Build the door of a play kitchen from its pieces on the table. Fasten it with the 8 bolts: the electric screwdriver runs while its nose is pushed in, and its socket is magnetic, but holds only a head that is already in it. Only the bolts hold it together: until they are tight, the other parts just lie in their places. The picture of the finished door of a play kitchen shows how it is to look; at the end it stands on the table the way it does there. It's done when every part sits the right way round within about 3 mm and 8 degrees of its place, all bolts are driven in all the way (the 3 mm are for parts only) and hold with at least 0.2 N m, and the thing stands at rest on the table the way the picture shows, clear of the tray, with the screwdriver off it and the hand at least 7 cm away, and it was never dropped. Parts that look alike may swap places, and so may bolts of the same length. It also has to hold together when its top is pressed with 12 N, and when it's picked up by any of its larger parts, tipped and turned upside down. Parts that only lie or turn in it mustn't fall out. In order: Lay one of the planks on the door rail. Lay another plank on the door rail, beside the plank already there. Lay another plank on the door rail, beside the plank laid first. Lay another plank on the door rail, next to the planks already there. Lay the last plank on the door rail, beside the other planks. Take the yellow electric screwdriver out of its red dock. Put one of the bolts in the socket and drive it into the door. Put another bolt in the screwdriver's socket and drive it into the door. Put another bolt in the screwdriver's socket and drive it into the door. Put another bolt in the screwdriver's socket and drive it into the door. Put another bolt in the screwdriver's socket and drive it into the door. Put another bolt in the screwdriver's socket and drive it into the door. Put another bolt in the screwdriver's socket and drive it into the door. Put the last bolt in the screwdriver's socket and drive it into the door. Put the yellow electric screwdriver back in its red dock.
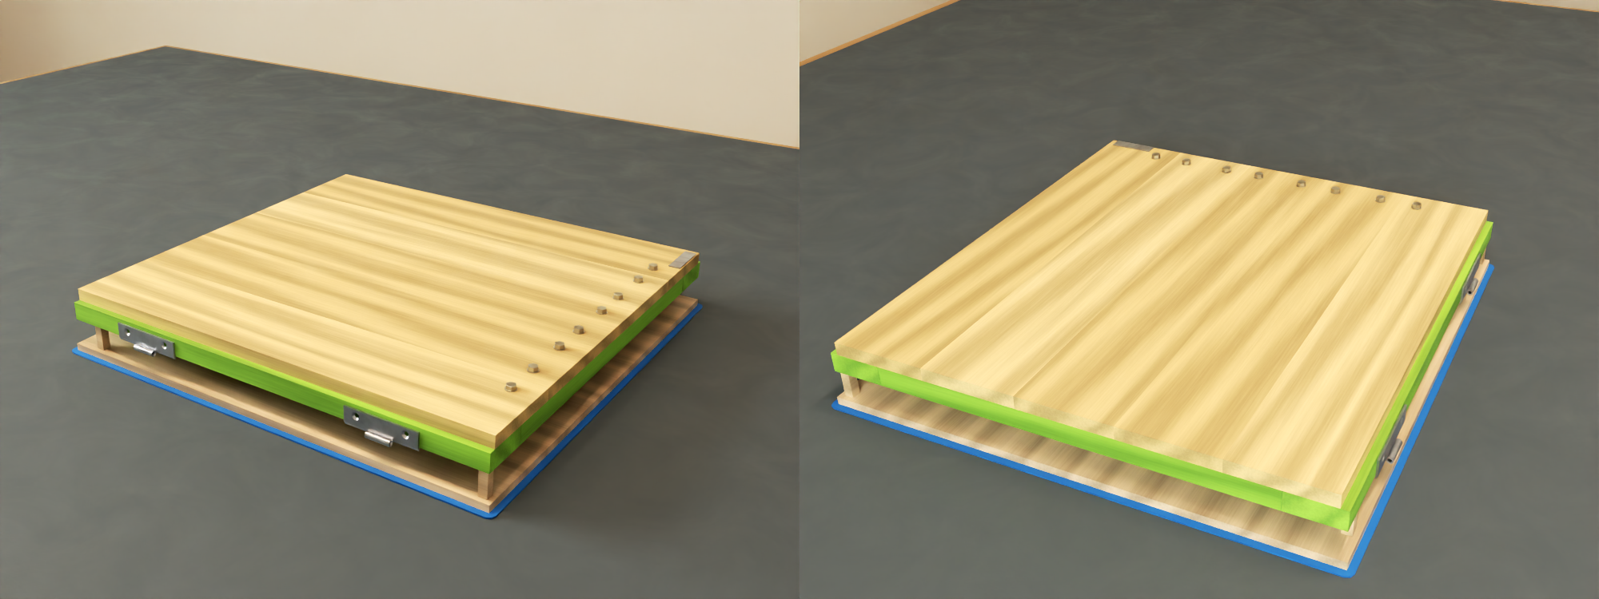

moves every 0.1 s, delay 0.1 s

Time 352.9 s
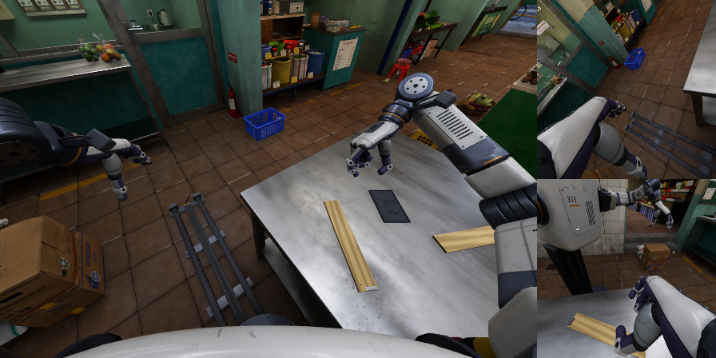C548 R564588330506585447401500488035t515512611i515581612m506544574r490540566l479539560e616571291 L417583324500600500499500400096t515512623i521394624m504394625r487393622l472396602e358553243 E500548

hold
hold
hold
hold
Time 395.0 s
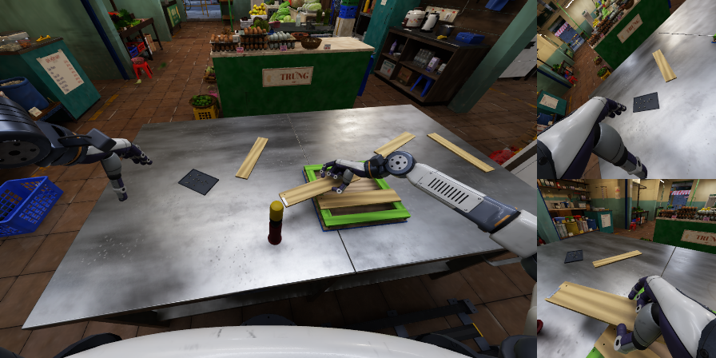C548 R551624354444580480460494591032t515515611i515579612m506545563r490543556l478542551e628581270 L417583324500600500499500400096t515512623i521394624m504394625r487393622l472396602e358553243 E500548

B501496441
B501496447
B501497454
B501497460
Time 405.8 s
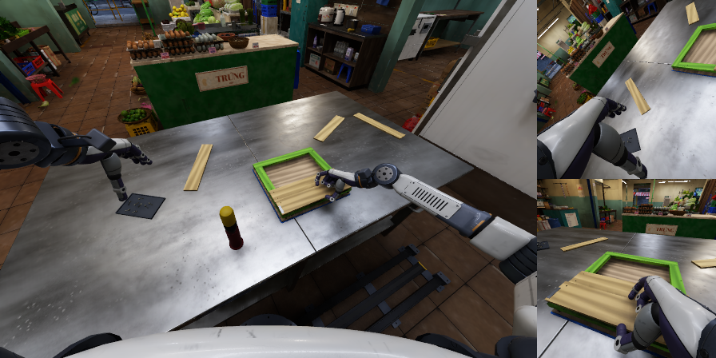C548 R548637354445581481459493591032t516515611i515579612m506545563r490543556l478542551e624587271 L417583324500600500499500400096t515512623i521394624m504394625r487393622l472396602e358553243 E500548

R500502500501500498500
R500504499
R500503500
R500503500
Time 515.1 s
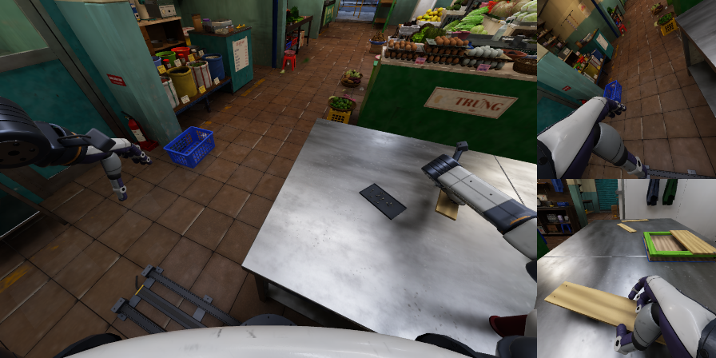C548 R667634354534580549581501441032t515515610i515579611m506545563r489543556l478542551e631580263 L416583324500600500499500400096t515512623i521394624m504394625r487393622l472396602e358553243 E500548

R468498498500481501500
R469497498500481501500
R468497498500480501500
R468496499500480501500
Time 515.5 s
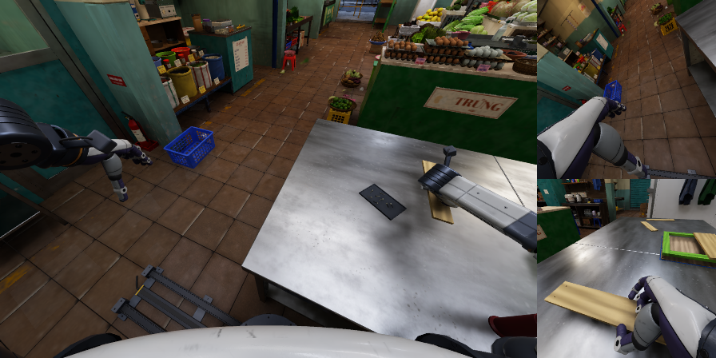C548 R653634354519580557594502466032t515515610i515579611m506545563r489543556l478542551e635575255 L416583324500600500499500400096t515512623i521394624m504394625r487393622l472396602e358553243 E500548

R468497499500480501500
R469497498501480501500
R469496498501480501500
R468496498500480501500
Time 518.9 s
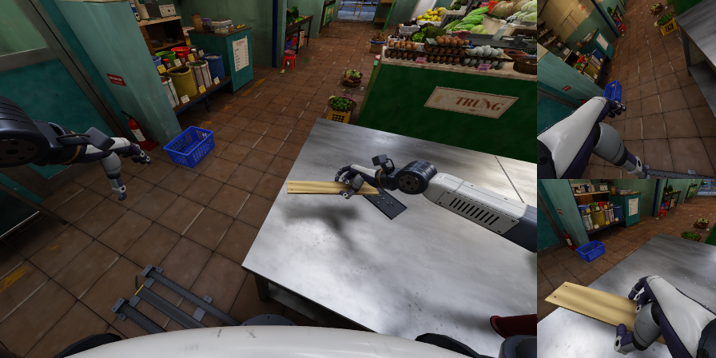C548 R559624349439579494502508600032t515515610i515579611m506545563r489543556l478542551e634572260 L417582324500600500499500400096t515512623i521394624m504394625r487393622l472396602e358553243 E500548

B499499500
B498496498
B496490495
B492483492
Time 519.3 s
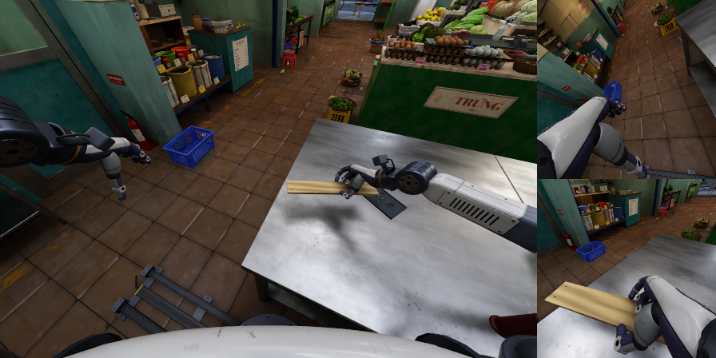C548 R559623349440579494502508600032t515515610i515579611m506545563r489543556l478542551e636572259 L417582324500600500499500400096t515512623i521394624m504394625r487393622l472396602e359553243 E500548

B489476490
B487469487
B485463484
B482457481
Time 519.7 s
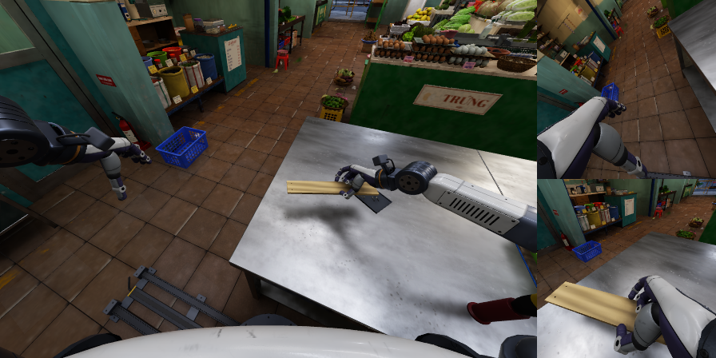C548 R559623349439579495502508600032t515515610i515579611m506545563r489543556l478542551e635572260 L417582324500600500499500400096t515512623i521394624m504394625r487393622l472396602e358553243 E500548

B480452479
B480448477
B480443475
B479438474
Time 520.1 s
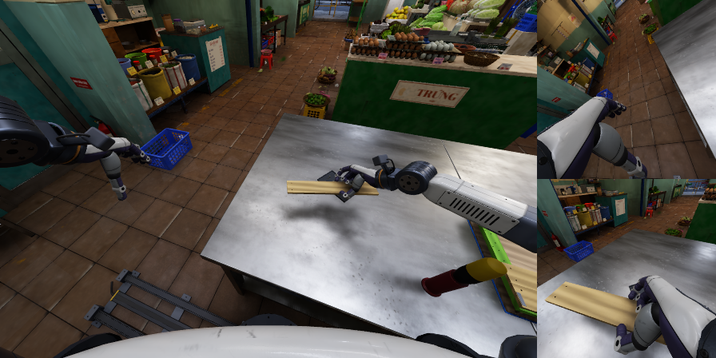C548 R559623349439579495502508600032t515515610i515579611m506545563r489543556l478542551e639572257 L417582324500600500499500400096t515512623i521394624m504394625r487393622l472396602e362553244 E500548

B479435473
B480432472
B481431471
B482430471
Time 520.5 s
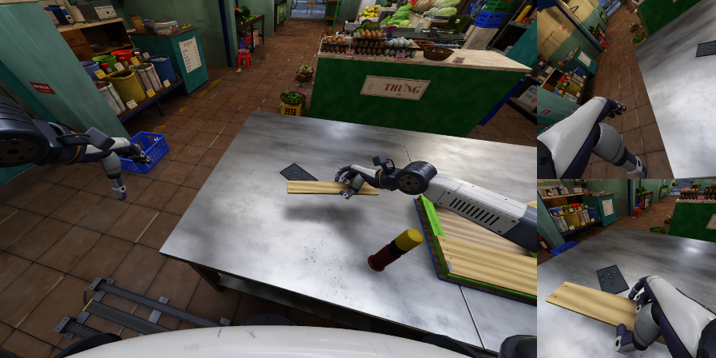C548 R559624349439579495502508600032t515515610i515579611m506545563r489543556l478542551e638572257 L416582324500600500499500400096t515512623i521394624m504394625r487393622l472396602e362553244 E500548

B484429471
B486430471
B487431472
B489433473
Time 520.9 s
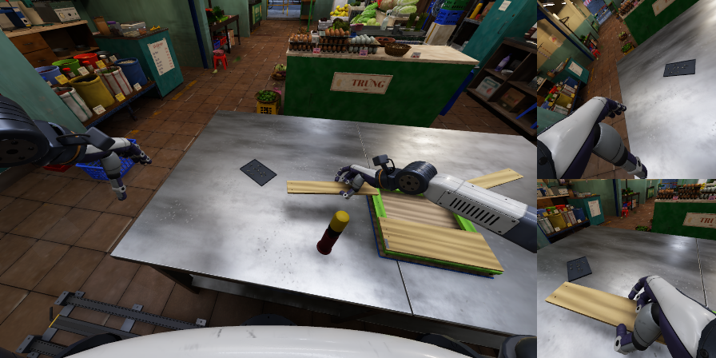C548 R559624349439579495502508600032t515515610i515579611m506545563r489543556l478542551e638572257 L416582324500600500499500400096t515512623i521394624m504394625r487393622l472396602e362553244 E500548

B492436474
B493440475
B494444477
B496449480
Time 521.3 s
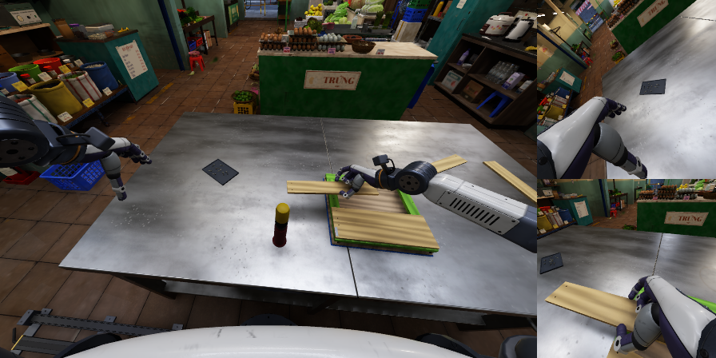C548 R559624349439579494502508600032t515515610i515579611m506545563r489543556l478542551e637571258 L416582324499600500499500400096t515512623i521394624m504394625r487393622l472396602e360553244 E500548

B497454482
B498460484
B499467486
B500474489
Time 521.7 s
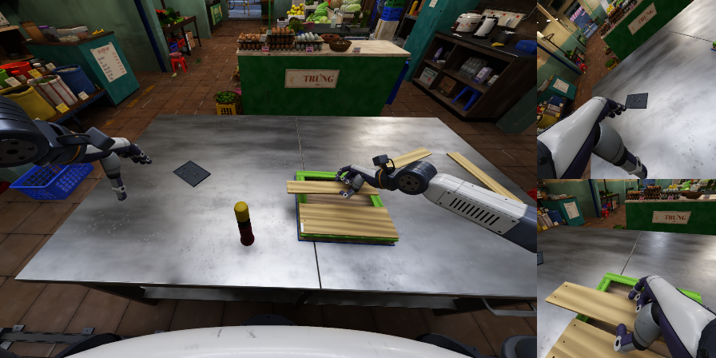C548 R559624349439579495502508600032t515515610i515579611m506545563r489543556l478542551e636572259 L416582324499600500499500400096t515512623i521394624m504394625r487393622l472396602e359553244 E500548

B500481492
B500488495
hold
hold
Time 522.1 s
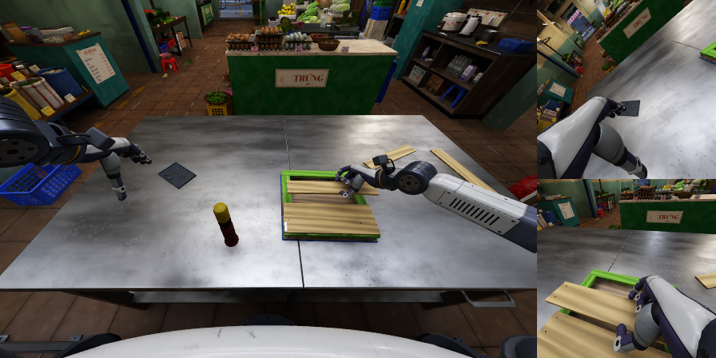C548 R559624349439579495502508600032t515515610i515579611m506545563r489543556l478542551e634572260 L416582324499600500499500400096t515512623i521394624m504394625r487393622l472396602e357553243 E500548

hold
hold
hold
hold
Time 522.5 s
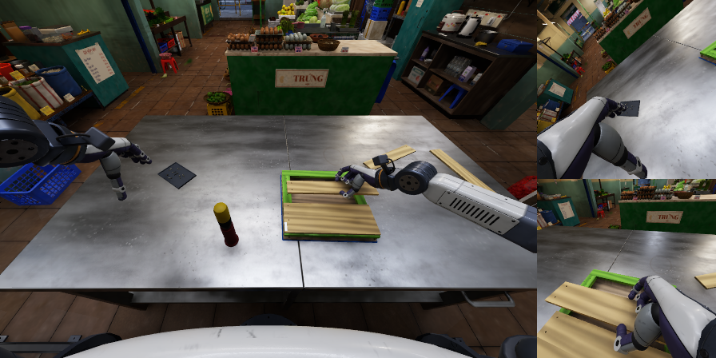C548 R559624349439579495502508600032t515515610i515579611m506545563r489543556l478542551e635572260 L417582324500600500499500400096t515512623i521394624m504394625r487393622l472396602e358553243 E500548

hold
hold
hold
hold
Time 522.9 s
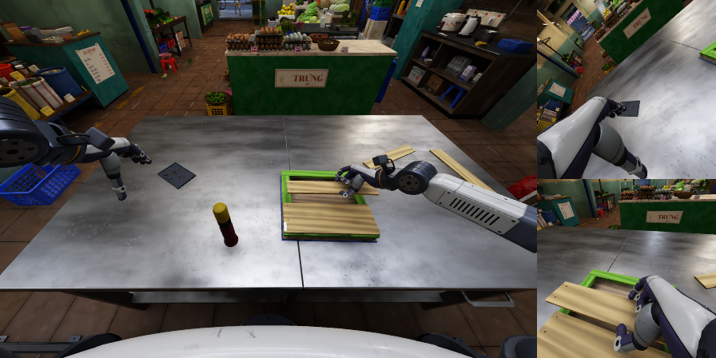C548 R559624349439579494502508600032t515515610i515579611m506545563r489543556l478542551e635572260 L417582324500600500499500400096t515512623i521394624m504394625r487393622l472396602e358553243 E500548

hold
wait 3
R499501500
R495505501
R492510502500499499500
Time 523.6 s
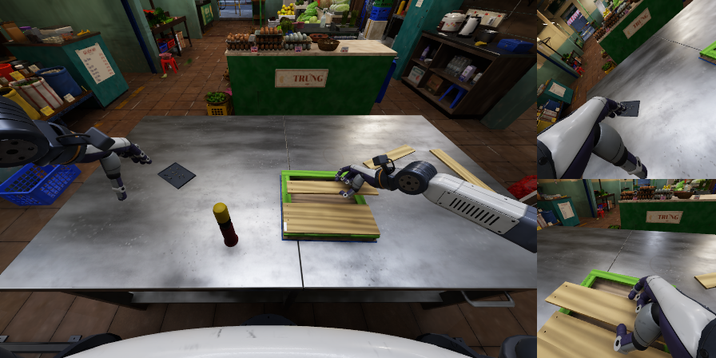C548 R559624349439579495502508600032t515515610i515579611m506545563r489543556l478542551e634572260 L416582324500600500499500400096t515512623i521394624m504394625r487393622l472396602e358553243 E500548

R494515502
R498518501
R499519499
R500517498
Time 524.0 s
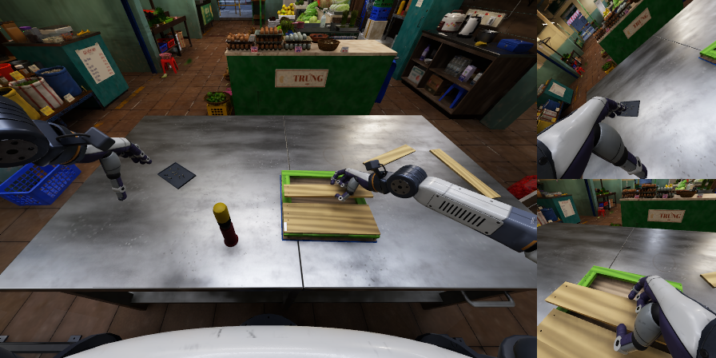C548 R557631350440580494501508600032t515515610i515579611m506545563r489543556l478542551e633575262 L417582324500600500499500400096t515512623i521394624m504394625r487393622l472396602e358553243 E500548

R500510499
hold
hold
hold
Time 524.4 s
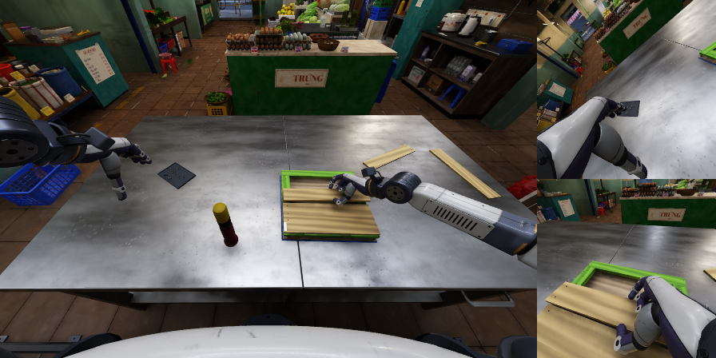C548 R556634350440580494501508600032t515515610i515579611m506545563r489543556l478542551e632576262 L416582324500600500499500400096t515512623i521394624m504394625r487393622l472396602e358553243 E500548

hold
hold
hold
Rt500512497
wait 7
Ri502489498
hold
hold
Ri501488497
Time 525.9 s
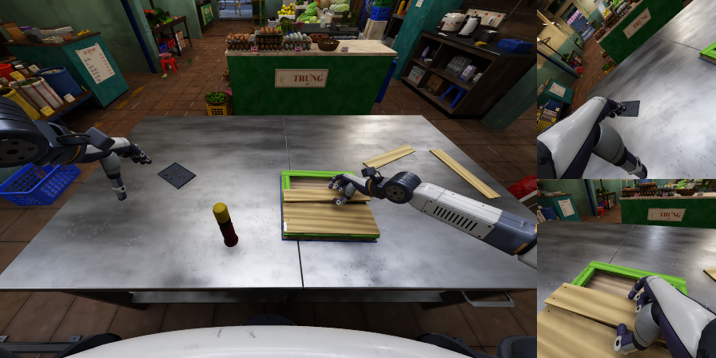C548 R556634350440580494501508600031t515515610i516579612m506545563r489543556l478542551e632576262 L416582324500600500499500400096t515512623i521394624m504394625r487393622l472396602e358553243 E500548

hold
hold
Rt501511498
hold
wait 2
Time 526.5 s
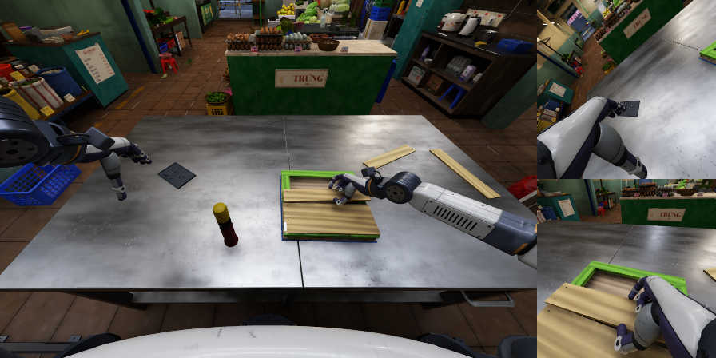C548 R556634350440580494501508600031t515515610i515579612m506545563r489543556l478542551e632576262 L416582324500600500499500400096t515512623i521394624m504394625r487393622l472396602e358553243 E500548

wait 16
Rt502511498
hold
hold
hold
hold
hold
Rt500511498
hold
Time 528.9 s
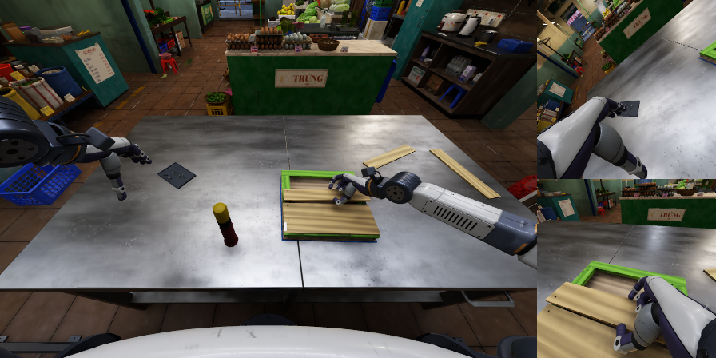C548 R556634350440580494501508600031t516515610i515579612m506545563r489543556l478542551e632576262 L416582324500600500499500400096t515512623i521394624m504394625r487393622l472396602e358553243 E500548

hold
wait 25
R499501501500501500500i502488496
R498503501
R498504501500501499500
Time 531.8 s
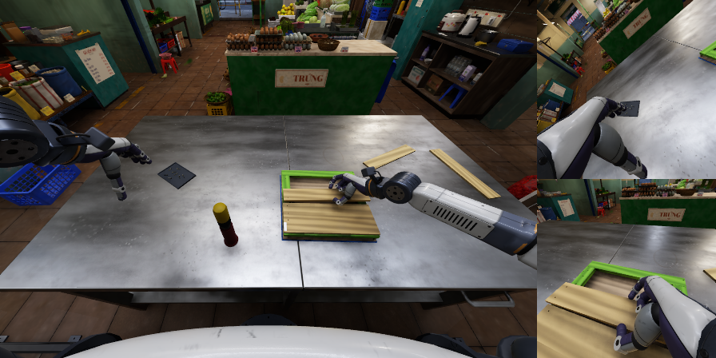C548 R556634350440580494502508600032t516515610i515579612m506545563r489543556l478542551e632577262 L416582324500600500499500400096t515512623i521394624m504394625r487393622l472396602e358553243 E500548

R499503501501501498500
R499502500500500497500
R499502500500500496500
R500503501500500497500
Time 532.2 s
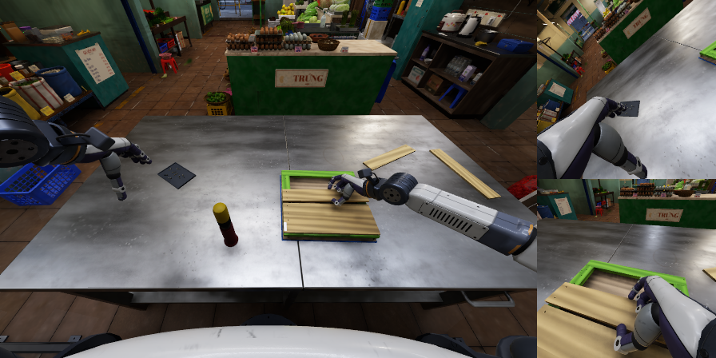C548 R556636350443582495503508600032t515515610i515579612m506545563r489543556l478542551e632578263 L416582324500600500499500400096t515512623i521394624m504394625r487393622l472396602e358553243 E500548

R500504500500500498500
R500504500
R499503500
R500502500
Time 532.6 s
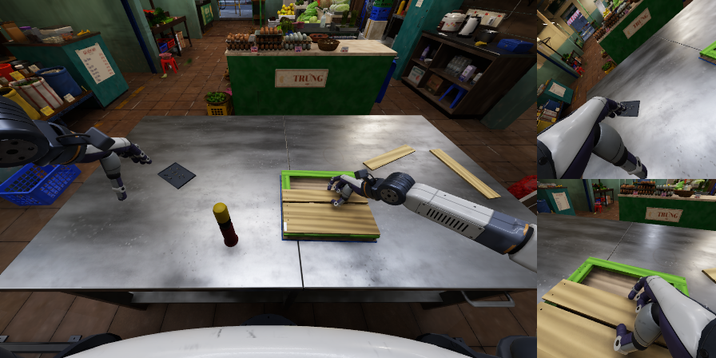C548 R556637350445583495503508600032t515515610i516579612m506545563r489543556l478542551e631578263 L416582324500600500499500400096t515512623i521394624m504394625r487393622l472396602e358553243 E500548

R500503500t500512497i501489497
R500500500
hold
hold
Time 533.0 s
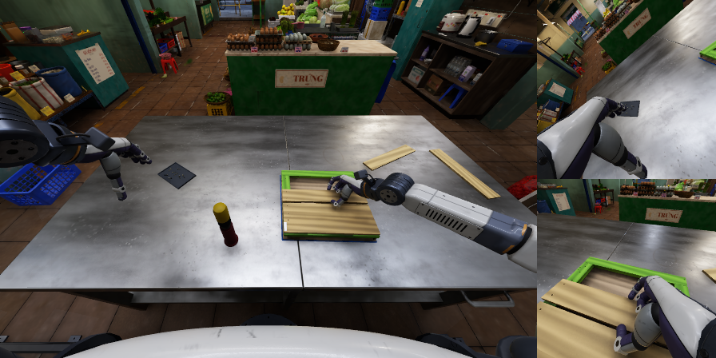C548 R556638350445583495503507600032t515515610i516578611m506545563r489543556l478542551e631578264 L417582324500600500499500400096t515512623i521394624m504394625r487393622l472396602e358553243 E500548

Rt501513497
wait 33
Ri501489498
hold
hold
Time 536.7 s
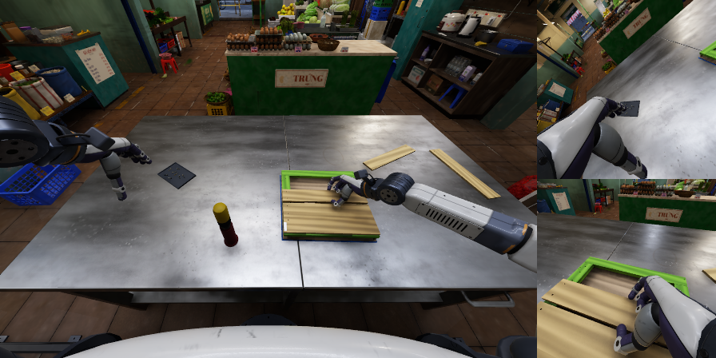C548 R556637350445583495503508600032t515515610i515578612m506545563r489543556l478542551e631578263 L417582324500600500499500400096t515512623i521394624m504394625r487393622l472396602e358553243 E500548

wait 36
R500500499
R500500498
R500500497
Rt501508498i501492498
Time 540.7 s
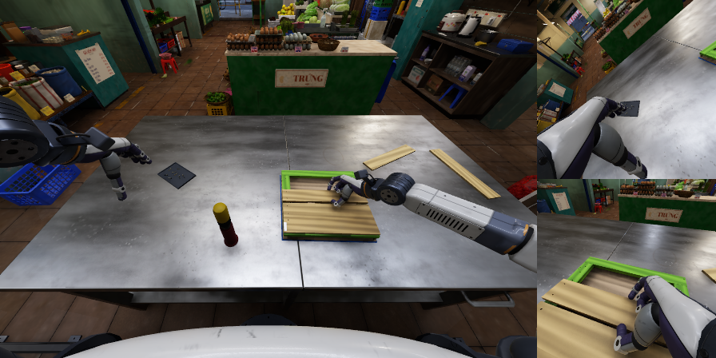C548 R556637350445583495503508600031t516515610i515579612m506545563r489543556l478542551e632578263 L417582324500600500499500400096t515512623i521394624m504394625r487393622l472396602e358553243 E500548

R500500499t500502500i500498500
Rt500498503i500501503
Rt499498503
R500501500499500500500t500498502
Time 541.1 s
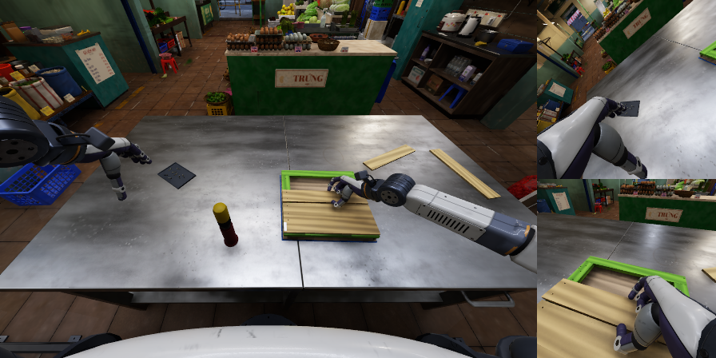C548 R556637349445583495503508600032t515515612i515579614m506545563r489543556l478542551e632578263 L416582324500600500499500400096t515512623i521394624m504394625r487393622l472396602e358553243 E500548

R500502501495499499500
R499502500493499498500
R499501499i500500499m500500501r500500501
Rm500499503r500499503l500499502
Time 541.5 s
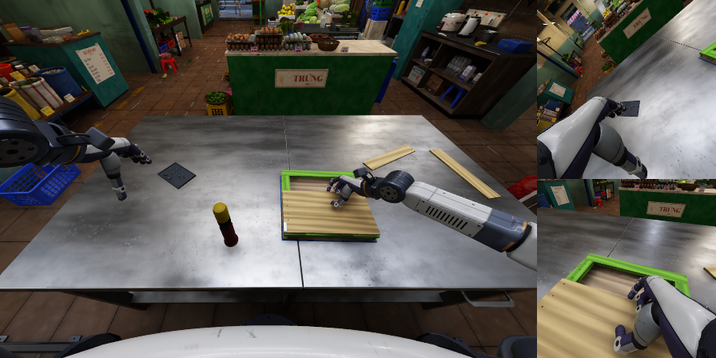C548 R556638349446584489502514599034t516513613i515581615m506545563r489543556l478542551e631578265 L416582324500600500499500400096t515512623i521394624m504394625r487393622l472396602e358553243 E500548

R500500498i500500499
R500500498
R500500498
R500500498
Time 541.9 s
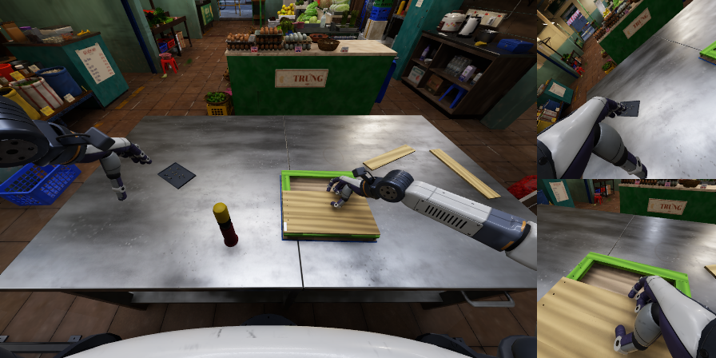C548 R556638348446584489502514599035t516513613i515582614m506544566r489542558l478541553e631578264 L417582324500600500499500400096t515512623i521394624m504394625r487393622l472396602e358553243 E500548

hold
R500500500
R500499502
R500498504i500498500
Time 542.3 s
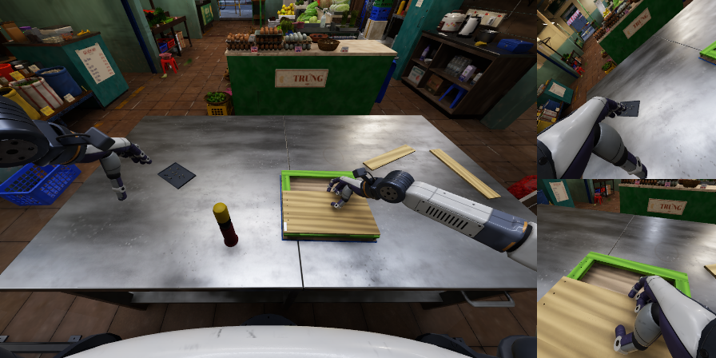C548 R556638348446584489502514599035t516513613i515582614m506544566r489542559l478541553e631578264 L417582324500600500499500400096t515512623i521394624m504394625r487393622l472396602e358553243 E500548

R500497503
R500496502501500500500t500499500m500500501r500499501l500500501
R500495500504500500500i500501500m500500505r501499504l501499504
R499494499507500500500t500505494i501494494m500500508r501498507l501498507
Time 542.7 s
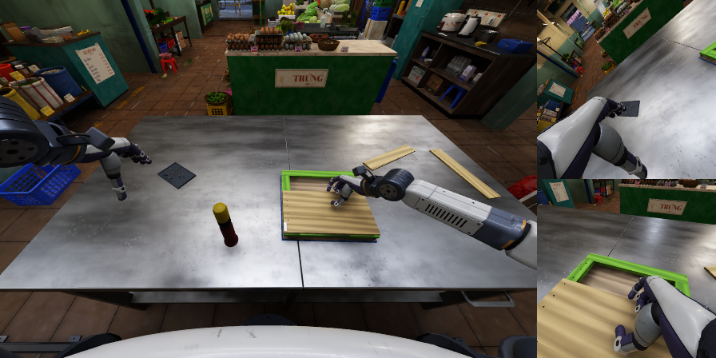C548 R556637349446584490502513599034t516513613i515581614m506544566r489541559l478541553e631578264 L416582324500600500499500400096t515512623i521394624m504394625r487393622l472396602e358553243 E500548

R494496498507500500500t501511494i502490494m500500507
R490498499505500500500t501510495i501491495
R487500500504500500500t501508498i501493499
R488501500503500500500t500501499
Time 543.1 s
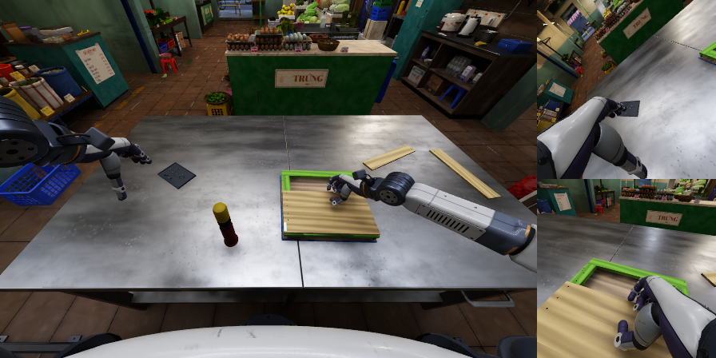C548 R553635349447584497502504600020t516523607i517571608m506543574r490540566l479539560e631579263 L416582324500600500499500400096t515512623i521394624m504394625r487393622l472396602e358553243 E500548

R493502500502500500500
R498503500t500499500
Rt500499500i500499500
Rt501503499i501496498m500500499r500501499l500500499
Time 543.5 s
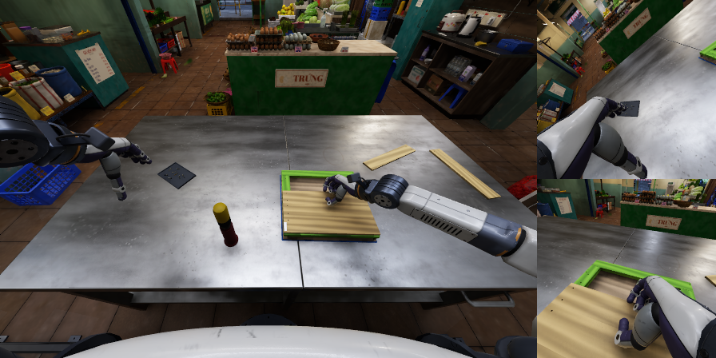C548 R550636349447585500502502600017t516523607i517568608m506543574r490540566l479539560e630580264 L416582324500600500499500400096t515512623i521394624m504394625r487393622l472396602e358553243 E500548

Rt501507498i501492497m500500497r500500497l500500497
Rt501508498i501492497
Rt500500501i499504502m500500501r500500502l500500501
Ri499506502
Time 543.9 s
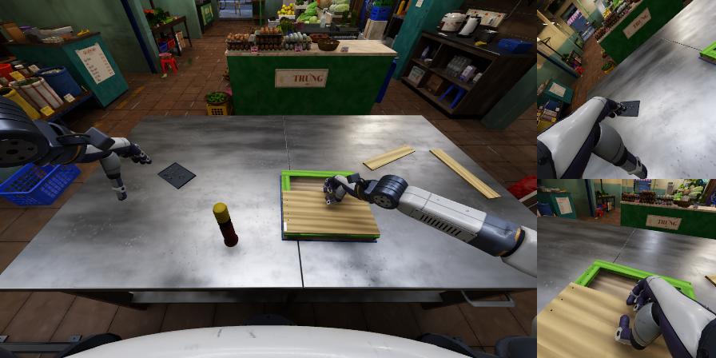C548 R550636349447585500502502600007t518530605i518561605m506543571r490540563l479539557e630580264 L417582324500600500499500400096t515512623i521394624m504394625r487393622l472396602e358553243 E500548

Ri499506502
Rm500500501
hold
R500502500
R500505500
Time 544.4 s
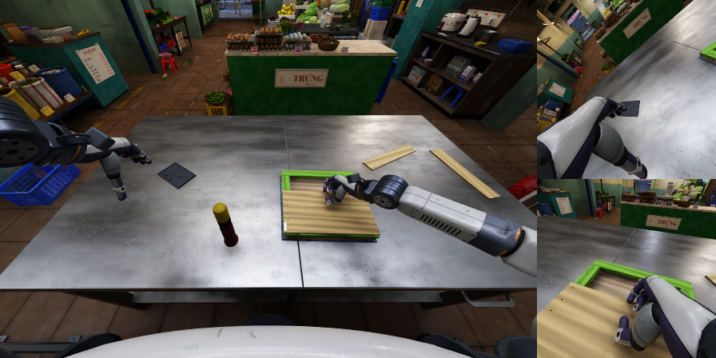C548 R550636349447585500502502600014t517526607i517567608m506543574r490540566l479539560e630580264 L417582324500600500499500400096t515512623i521394624m504394625r487393622l472396602e358553243 E500548

R500507500
R500507500
R500506500
R500506500
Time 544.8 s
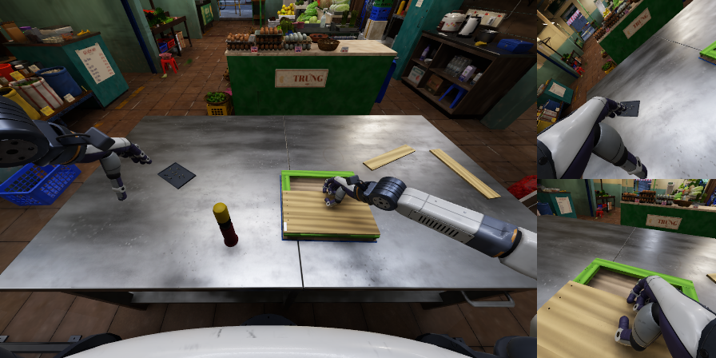C548 R550639349447585500502502600014t517526607i517567608m506543574r490540566l479539560e630582264 L416582324500600500499500400096t515512623i521394624m504394625r487393622l472396602e358553243 E500548

R500505499
hold
hold
R500504500
hold
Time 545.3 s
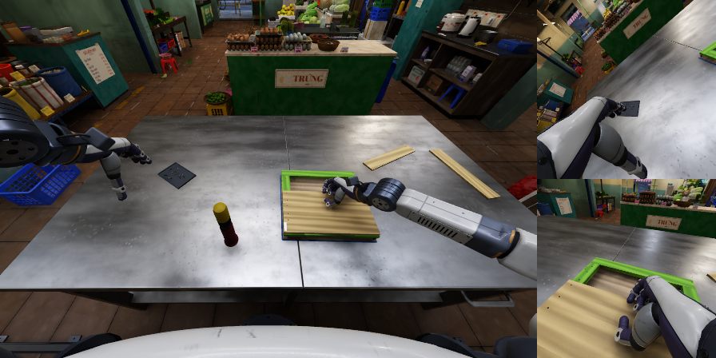C548 R550639350447585500502501600014t517526606i517567607m506543574r490540566l479539560e630582264 L417582324500600500499500400096t515512623i521394624m504394625r487393622l472396602e358553244 E500548

hold
Ri499501501
Rr499500499
R500504499
Re497513494
hold
Rt499500500i499502501r501500500
hold
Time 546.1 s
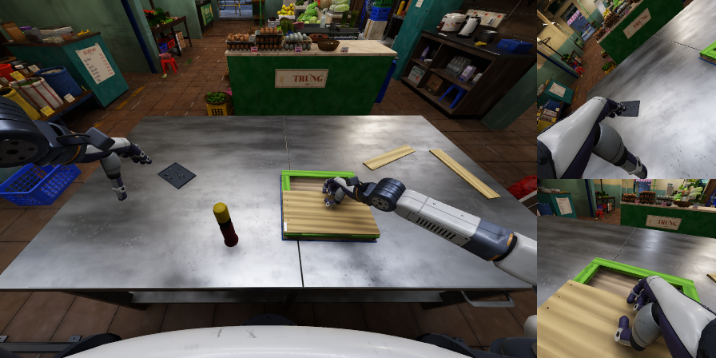C548 R550639350447585500502501600014t517527606i517567607m506543574r490540566l479539560e629585263 L417582324500600500499500400096t515512623i521394624m504394625r487393622l472396602e358553244 E500548

R500503499
R500501499
R500498500r500500501
R500493500t499496500i499505501
R500485500t498489504i497516504
R500479500t499490504i498512504
